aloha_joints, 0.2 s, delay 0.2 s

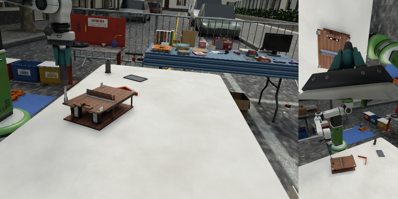R joints 106 82 -98 95 -98 82 73, 595 -393 1019, 1 0 -100, -99 -13 -1, 32. Torso joints 544. Base. Camera 1051 -1332 1266, -9 93 -36, 99 13 7
[1.843, 1.439, -1.713, 1.653, -1.715, 1.431, 1.274, 0.34, 0.544, 0.000, 0.000, 0.000]

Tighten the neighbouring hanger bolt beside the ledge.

[1.839, 1.442, -1.714, 1.653, -1.717, 1.435, 1.278, 0.00, 0.544, 0.000, 0.000, 0.000]
